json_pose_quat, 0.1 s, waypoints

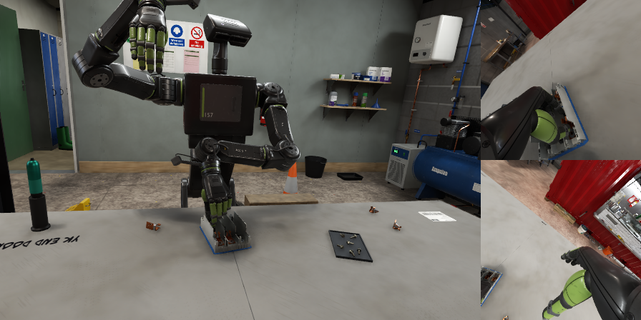R 515 -217 469, 0 0 -100, 100 0 0, 96, tips 15 -12 123, 21 106 124, 4 106 125, -13 107 122, -28 104 102. L 453 -71 42, -1 0 -100, -98 -21 1, 12, tips 15 -28 124, 15 -66 125, 6 -43 75, -10 -41 64, -21 -39 59. Base. Camera 1237 -176 441, -94 22 -25, 21 98 6
{"right": {"position": [0.515, -0.217, 0.469], "rotation": [0.002, -0.706, -0.708, 0.000], "gripper": 0.096, "thumb": [0.015, -0.012, 0.123], "index": [0.021, 0.106, 0.124], "middle": [0.004, 0.106, 0.125], "ring": [-0.013, 0.107, 0.122], "little": [-0.028, 0.104, 0.102]}, "left": {"position": [0.453, -0.071, 0.042], "rotation": [0.003, 0.779, -0.627, -0.004], "gripper": 0.012, "thumb": [0.015, -0.028, 0.124], "index": [0.015, -0.066, 0.125], "middle": [0.006, -0.043, 0.075], "ring": [-0.010, -0.041, 0.064], "little": [-0.021, -0.039, 0.059]}, "base": [0.000, 0.000, 0.000]}

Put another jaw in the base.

{"right": {"position": [0.515, -0.216, 0.468]}, "left": {"position": [0.453, -0.072, 0.048], "rotation": [0.000, 0.781, -0.625, -0.003], "gripper": 0.011, "thumb": [0.015, -0.027, 0.125], "ring": [-0.010, -0.041, 0.066]}, "base": [0.000, -0.001, 0.001]}
